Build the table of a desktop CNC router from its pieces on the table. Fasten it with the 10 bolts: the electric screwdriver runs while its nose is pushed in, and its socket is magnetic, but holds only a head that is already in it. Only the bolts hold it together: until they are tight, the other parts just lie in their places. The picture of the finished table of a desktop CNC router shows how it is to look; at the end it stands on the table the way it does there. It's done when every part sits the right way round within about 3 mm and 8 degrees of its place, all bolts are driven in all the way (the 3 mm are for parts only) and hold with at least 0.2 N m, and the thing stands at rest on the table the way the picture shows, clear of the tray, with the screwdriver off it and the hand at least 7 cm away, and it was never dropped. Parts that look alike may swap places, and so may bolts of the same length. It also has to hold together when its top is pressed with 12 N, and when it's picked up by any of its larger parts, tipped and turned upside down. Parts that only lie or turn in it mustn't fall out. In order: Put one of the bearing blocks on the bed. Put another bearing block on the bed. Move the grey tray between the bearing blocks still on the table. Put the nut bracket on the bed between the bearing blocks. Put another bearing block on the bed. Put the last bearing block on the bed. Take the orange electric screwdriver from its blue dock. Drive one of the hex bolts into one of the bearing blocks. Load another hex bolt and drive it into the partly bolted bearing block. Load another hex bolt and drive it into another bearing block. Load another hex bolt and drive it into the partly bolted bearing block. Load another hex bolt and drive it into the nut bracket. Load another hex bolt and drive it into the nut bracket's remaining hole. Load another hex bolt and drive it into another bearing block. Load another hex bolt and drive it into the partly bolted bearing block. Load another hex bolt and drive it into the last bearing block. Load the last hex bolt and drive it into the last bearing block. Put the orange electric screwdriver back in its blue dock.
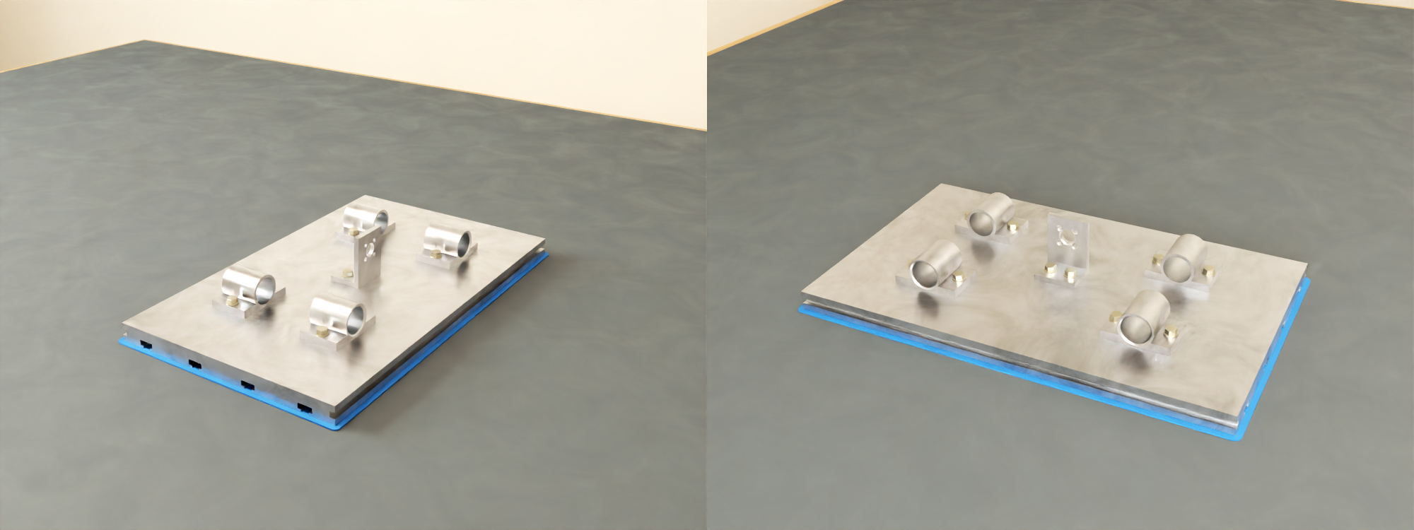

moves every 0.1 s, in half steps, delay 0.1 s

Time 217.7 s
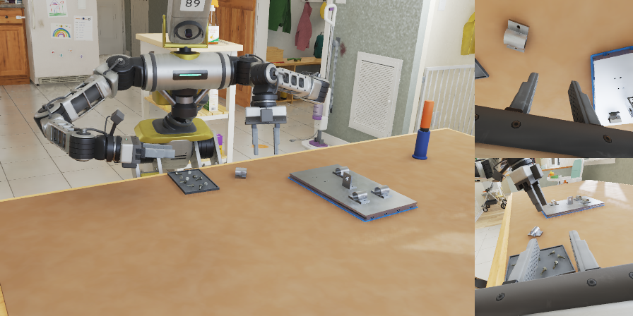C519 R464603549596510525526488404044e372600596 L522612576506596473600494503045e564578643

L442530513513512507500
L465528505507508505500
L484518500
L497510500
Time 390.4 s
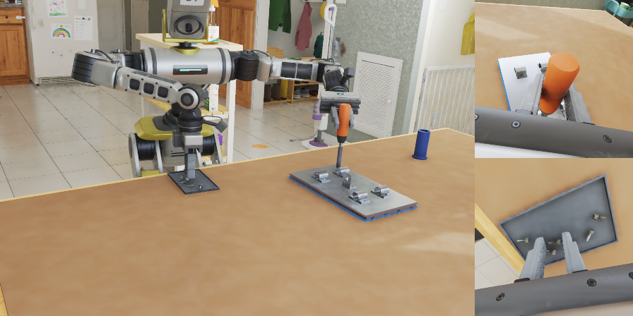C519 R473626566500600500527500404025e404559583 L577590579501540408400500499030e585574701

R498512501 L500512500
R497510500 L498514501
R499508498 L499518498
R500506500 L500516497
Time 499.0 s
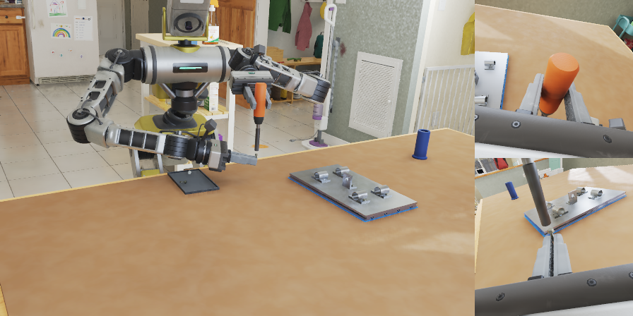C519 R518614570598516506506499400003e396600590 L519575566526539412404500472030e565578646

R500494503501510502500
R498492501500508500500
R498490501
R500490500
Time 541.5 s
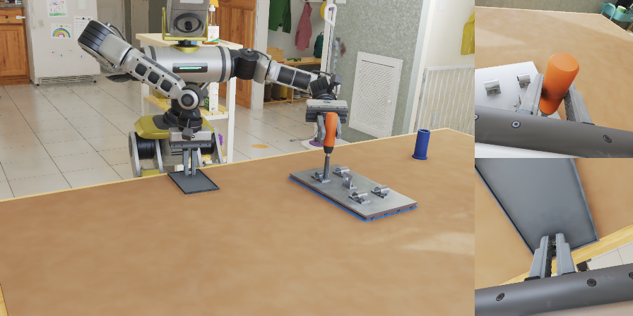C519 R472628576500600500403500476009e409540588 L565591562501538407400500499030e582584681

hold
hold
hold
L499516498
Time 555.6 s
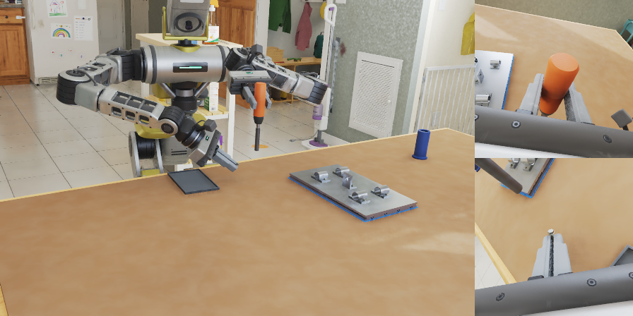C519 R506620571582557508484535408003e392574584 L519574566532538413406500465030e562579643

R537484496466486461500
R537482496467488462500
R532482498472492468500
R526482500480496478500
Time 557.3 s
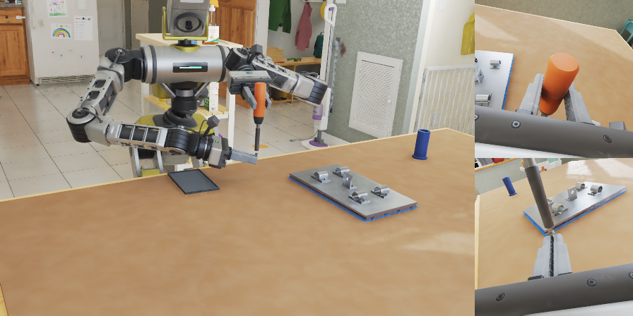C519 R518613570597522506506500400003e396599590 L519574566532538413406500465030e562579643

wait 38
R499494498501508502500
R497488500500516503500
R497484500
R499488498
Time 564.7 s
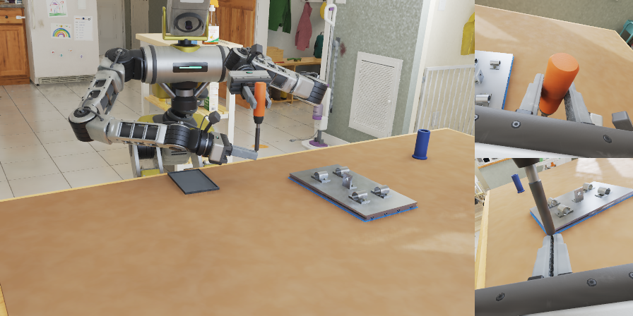C519 R518610570596523514514501401005e398598589 L519574566532538413406500465030e562579643

hold
hold
R497502500 L497494500
R494504499 L500492500
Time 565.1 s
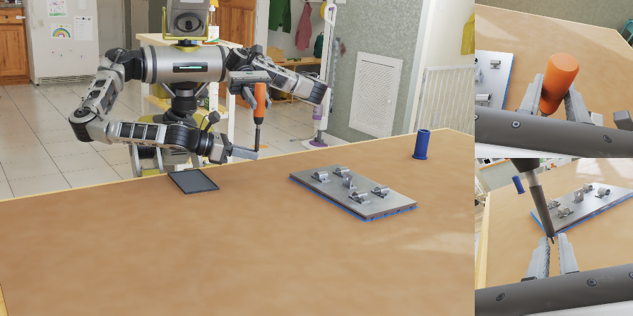C519 R518610570596523514514501401014e398599589 L519575566532539414406500465030e562579643

R492502499 L507488502
R487500500 L520484502500504500500
R478498505 L539482504500510500500
R471498515 L561486505500514500500
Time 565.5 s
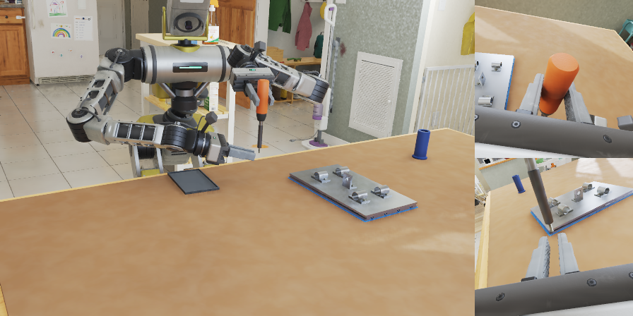C519 R516610570596523514514501401014e397599590 L522572566530539413405500467030e564578644

R469498532 L579490506500518500500
R471500547 L590498507500520500500
R480500555 L592516506499520498500
R487502554 L588532504499522498500e543506602
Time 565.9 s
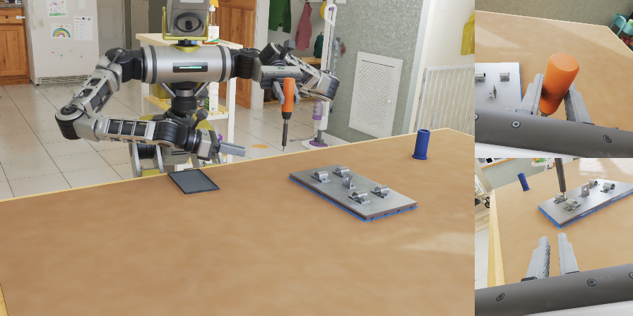C519 R509610578596523513514501401014e388598591 L540571567518539410402500481030e576579661

R492502542 L585542507500522500500
R497502528 L576546509500518500500
R500502516 L555546505499514498500
L534542504499510498500
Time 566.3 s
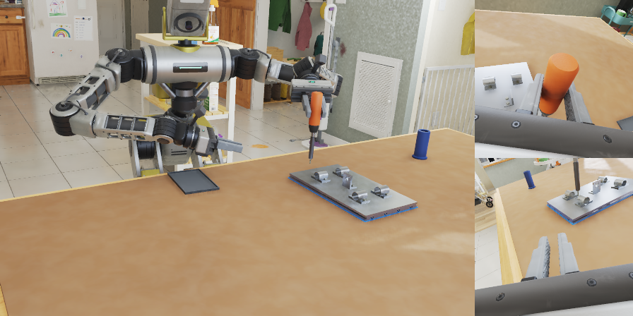C519 R508610586596523514514501401014e384596591 L557581569504539408400500496030e583580681

L517530502
L506516501
L500508500
L499506498
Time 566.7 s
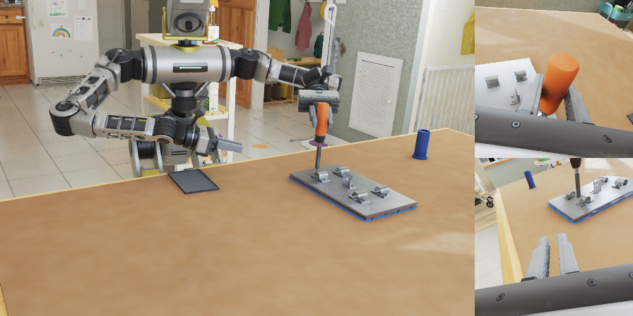C519 R508611586596523514514501401014e384596591 L561587569501538408400501499030e583581686

L499506498
L500506500
hold
L500502500
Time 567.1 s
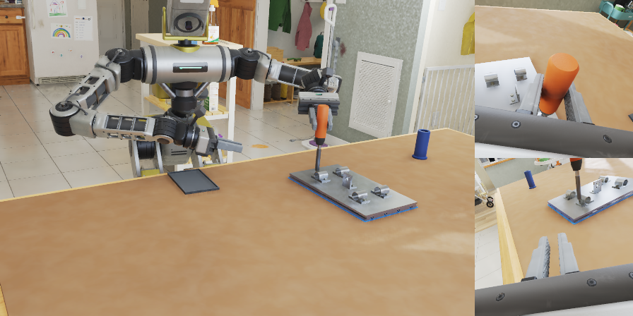C519 R508611586596523514514501401014e384596591 L561588569501538408400501499030e583582686

L502502499
hold
L501500502
hold
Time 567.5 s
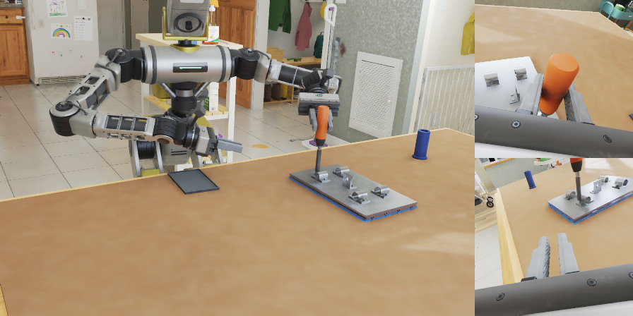C519 R508611586596523514514501401014e384596592 L561589569501539408400500499030e583582686

hold
L500498500
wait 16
L500502500
L500504500
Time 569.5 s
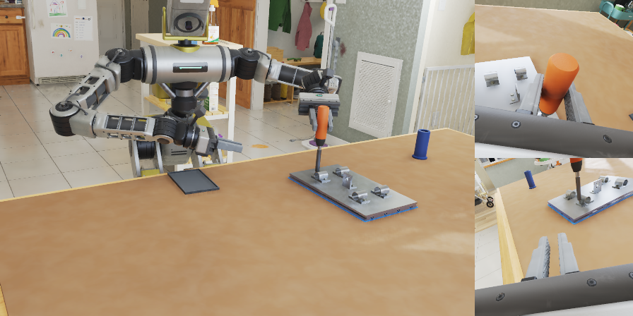C519 R508611586596523514514501401014e384596591 L561589569501538408400500499030e583582686

L498508501
L498510501
L500512500
L500516500
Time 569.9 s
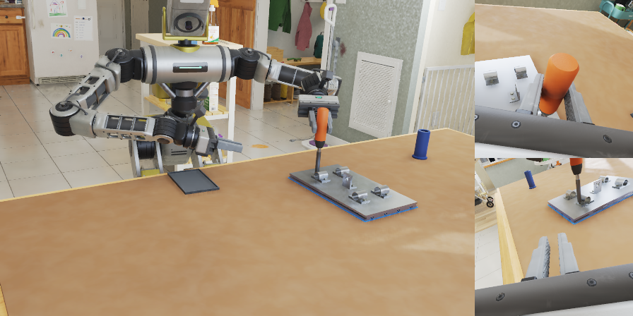C519 R508610586596523514514501401014e384596591 L561590569501538408400501499030e583583687

L502518499
L502518499
L502518499
hold
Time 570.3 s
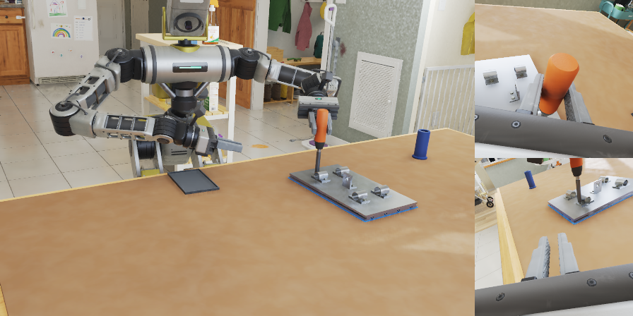C519 R508610586596523514514501401014e384596592 L561591569501538407400501499030e583583687

hold
hold
L500516497
hold
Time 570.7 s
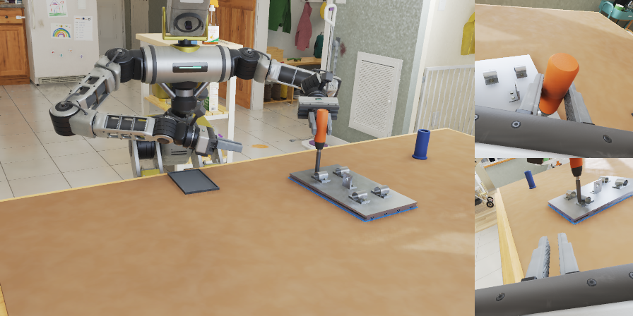C519 R508610586596523514514501401014e384596592 L561591569501538407400501499030e583583687

hold
hold
hold
hold
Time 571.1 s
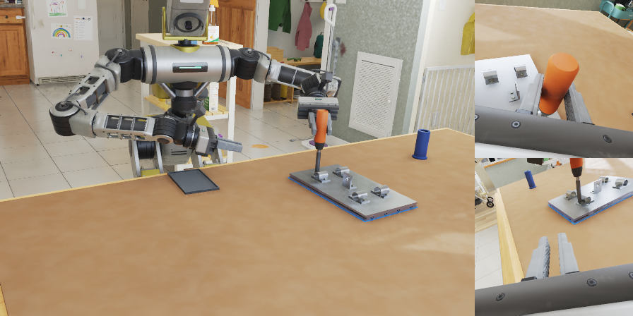C519 R508610586596523514514501401014e384596592 L561592569501538407400501499030e583583687

hold
L502516499
hold
hold
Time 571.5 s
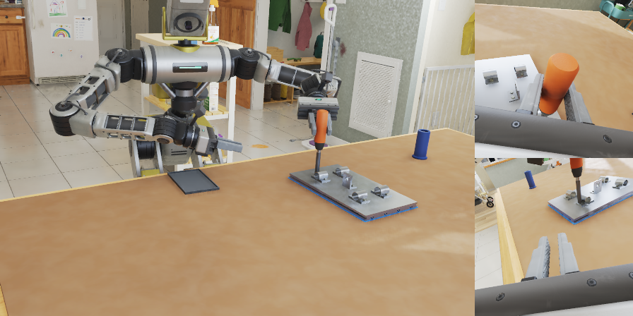C519 R508610586596523514514501401014e384596592 L561592569501538407400501499030e583583687

L502516499
hold
L502516499
hold
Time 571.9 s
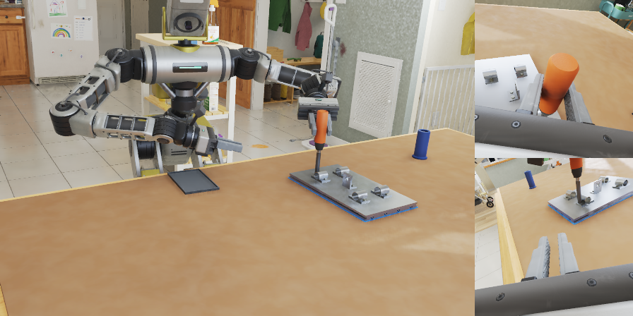C519 R508610586596523514514501401014e384596592 L561592569501538407400501499030e583584687

L502516499
hold
L502516499
hold
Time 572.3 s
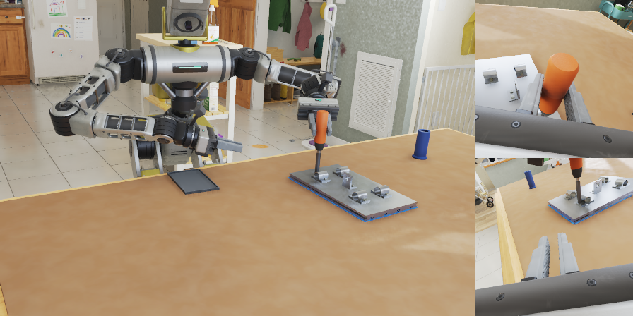C519 R508610586596523514514501401014e384596592 L561592569501538407400501499030e583584687

L502516499
hold
L500516497
hold
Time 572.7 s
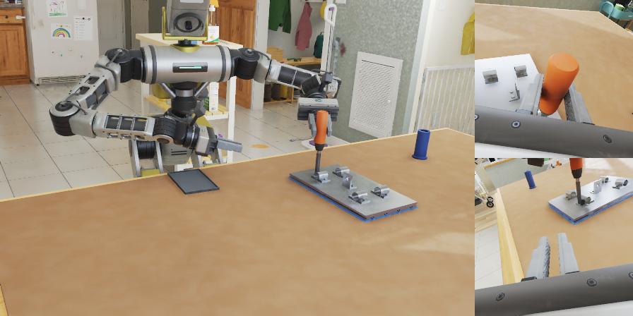C519 R508610586596523514514501401014e384596592 L561592569501538407400501499030e583584687

hold
L502516499
hold
hold
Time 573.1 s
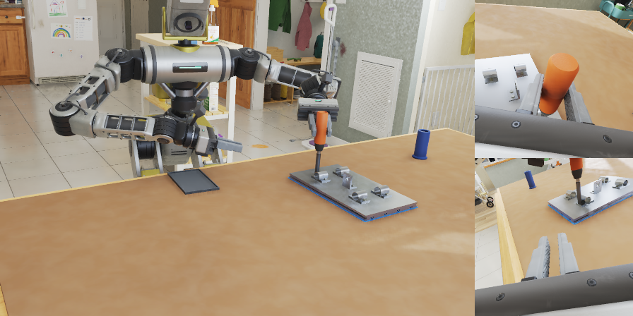C519 R508610586596523514514501401014e384596591 L561593569501538407400501499030e583584687

hold
hold
L502516499
hold
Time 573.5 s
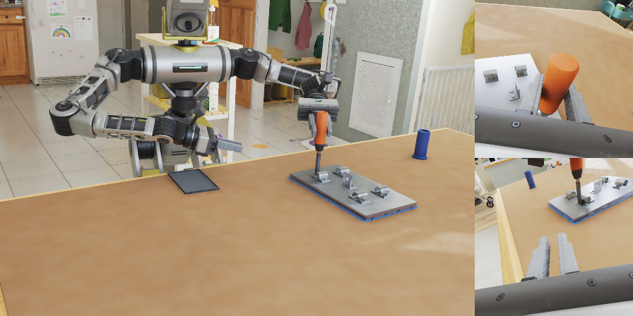C519 R508610586596523514514501401014e384596591 L561593569502538407400501499030e583584687

hold
hold
hold
hold
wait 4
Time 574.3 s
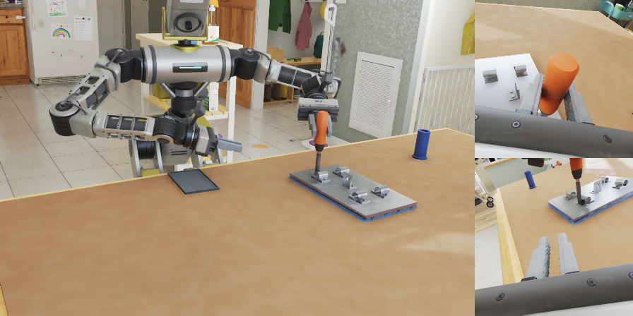C519 R508610586596523514514501401014e384596592 L561593569501538407400500499030e583584688

hold
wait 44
L502514499
L502508499
L502500499
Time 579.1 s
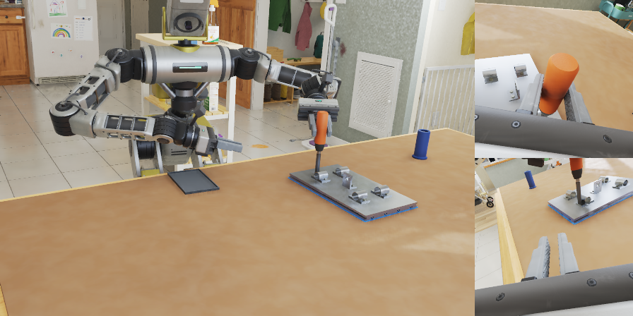C519 R508610586596523514514501401014e384596592 L561592569501538407400500499030e583584688

L502486499
L504472499
L516452508500498500500
L531448519500494500500
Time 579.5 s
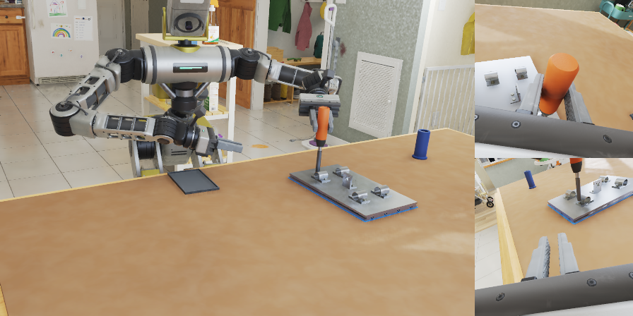C519 R508611586596523514514501401014e384596591 L562588569501539408400500499030e583583687

L550452534500492500500
L565456546500490500500
L575462553500488500500
L581466556500486500500
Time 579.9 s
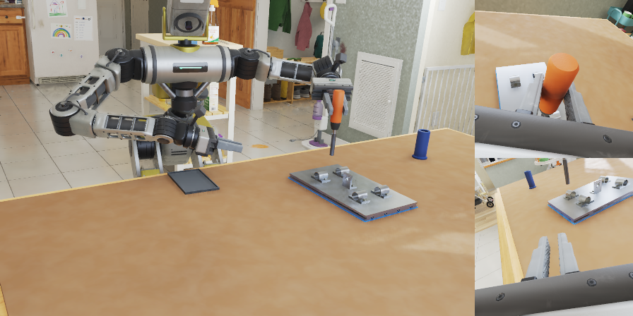C519 R508610586596523514514501401014e384596591 L574578577508539408400500492030e585577694

L585472558500486500500
L585478558500486500500
L587482558502486499500
L587482558502484499500
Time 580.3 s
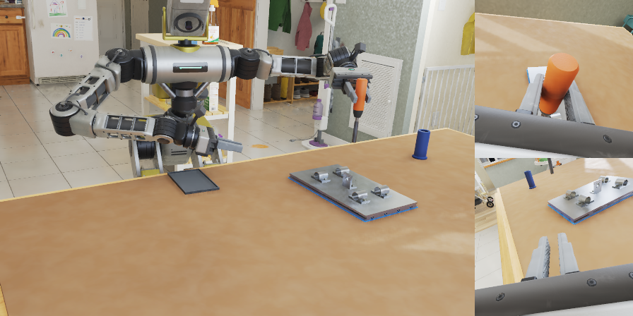C519 R508611586596523514514501401014e384596591 L592572590517539410402500481030e584571708

L590484559500484500500
L593486559500486500500
L593488559500486500500
L590490561500486500500e489490532
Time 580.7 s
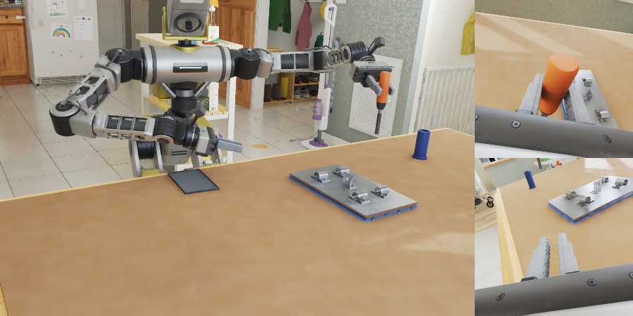C519 R508611586596523514514501401014e384596591 L612569603527540412404500471030e582566718

L589492560500486500500
L589492560499484498500
L590496559499484498500
L592502557500486500500
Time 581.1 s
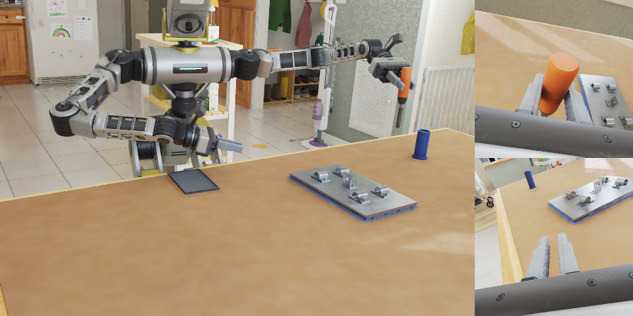C519 R508610586596523514514501401014e384596591 L632568616537539416408500460030e579564724

L590506559500486500500
L585508558499486498500
L571510551499488498500
L554512536500492500500
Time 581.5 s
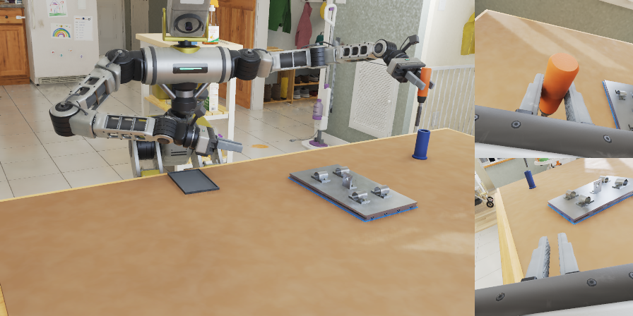C519 R508611586596523514514501401014e384596591 L651569629545538419413501451030e579563726

L533510519500494500500
L516508508
L505504503
hold
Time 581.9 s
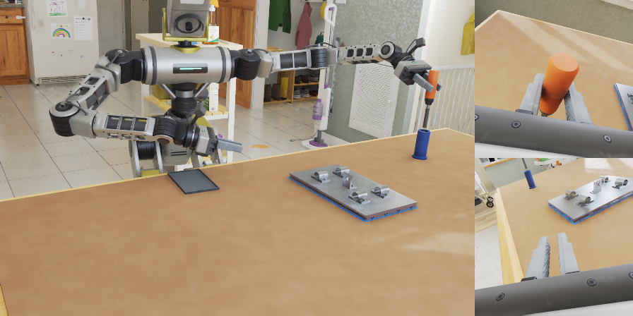C519 R508611586596523514514501401014e384596591 L657571633548538421414500449030e579564725

hold
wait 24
L501500502
L504502502
L502510503
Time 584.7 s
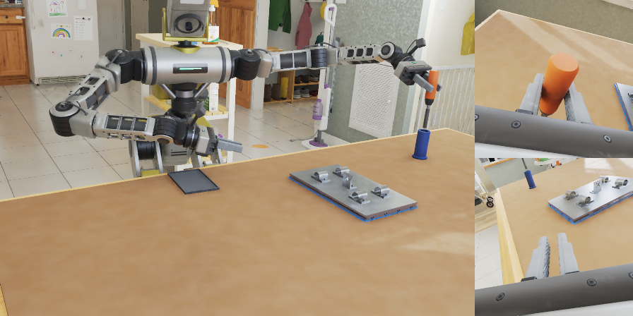C519 R508611586596523514514501401014e384596591 L658572633548538421414500448030e579564725

L500522503
L500534503
L501546502
L500554500
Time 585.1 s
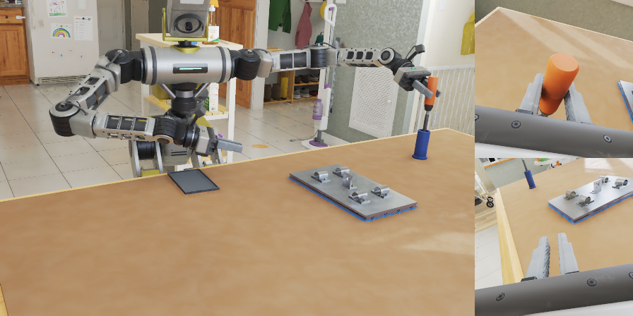C519 R508611586596523514514501401014e384596591 L658578633548538421414500448030e579564725

L498556501
L498550501
L500544500
L500536500
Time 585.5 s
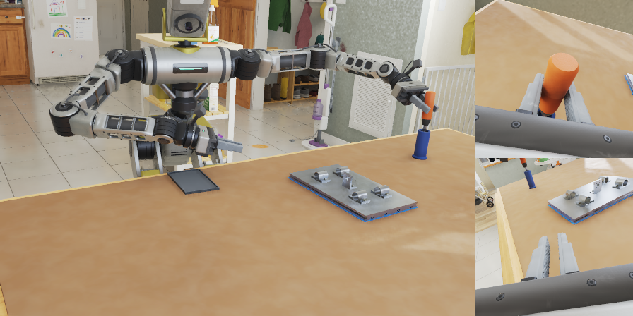C519 R508611586596523514514501401014e384596591 L658589634548538421414500448030e579564726

L500528500
L498520501
L497514500
L498508501
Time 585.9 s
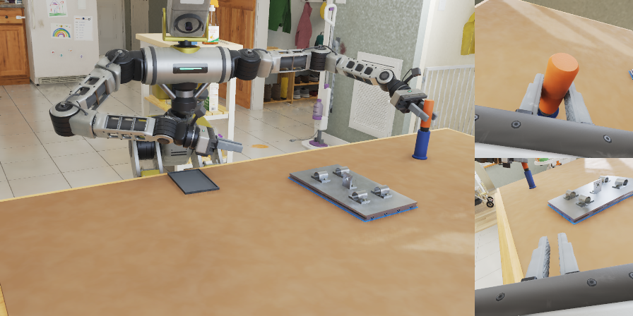C519 R508611586596523514514501401014e384596591 L658595633548538421414500448030e579565726

L500506503
L500508503
hold
hold
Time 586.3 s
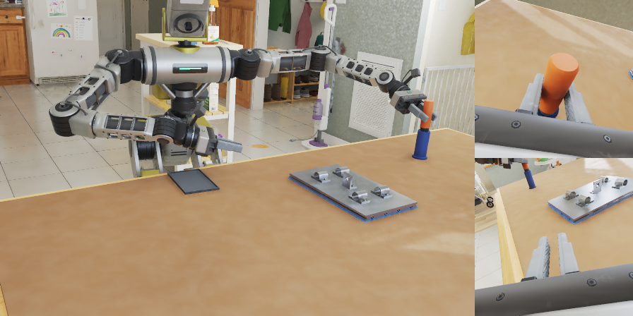C519 R508611586596523514514501401014e384596591 L658595633548537421414500448030e579565726

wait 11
L500508503501500502522
hold
L500504500
hold
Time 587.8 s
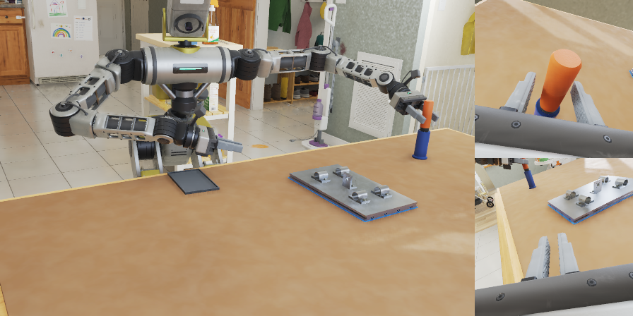C519 R508611586596523514514501401014e384596591 L658596634548538421414500448052e579565726

L498500501
L493500511
L486498524
L475492543
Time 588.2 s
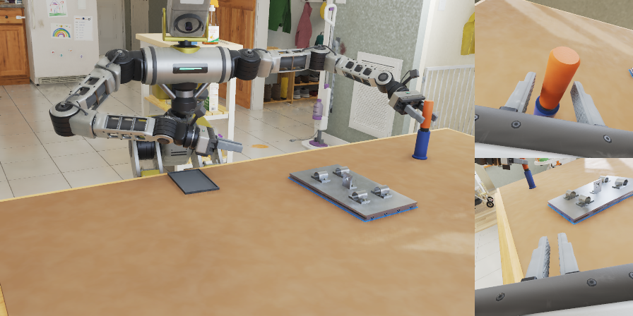C519 R508611586596523514514501401014e384596591 L657596635548538421414500448052e578565727

L465488556
L462478558
L466474553
L476478540
